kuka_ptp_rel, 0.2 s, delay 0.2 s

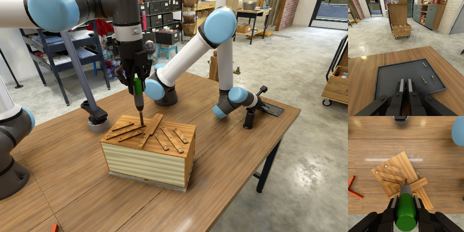R joints 42 3 88 92 90 42, 352 27 336, 1 0 -100, 0 100 0, 31. L joints -28 45 126 219 128 -151, 554 701 26, 22 82 -53, 96 -26 0, 6. Camera 854 -306 619, -58 58 -57, 72 70 -3

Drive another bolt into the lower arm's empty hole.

R: PTP_REL {A1 0.00, A2 -0.01, A3 -0.75, A4 -0.75, A5 0.00, A6 0.00}
R: GRIP(21.2)
L: PTP_REL {A1 0.56, A2 -4.30, A3 1.69, A4 -4.77, A5 -0.64, A6 2.14}
L: GRIP(5.0)
